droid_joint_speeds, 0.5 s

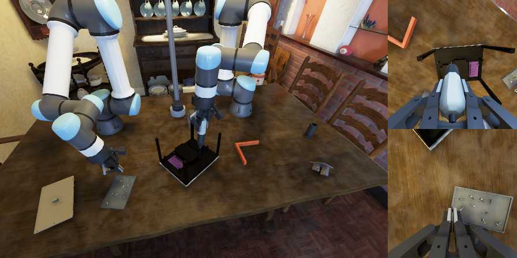R joints -14 0 133 125 76 82, 453 -314 839, -7 27 -96, 99 -9 -10, 2. L joints 29 2 105 108 88 -121, 423 56 989, -1 -4 -100, 50 -87 3, 32. Camera 957 -89 1446, -74 15 -66, 20 98 0

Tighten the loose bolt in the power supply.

[-0.21, -0.04, -0.03, -0.58, -0.44, -0.63, 0.99, 0.01, 0.02, 0.04, 0.06, 0.00, 0.01, 0.74]
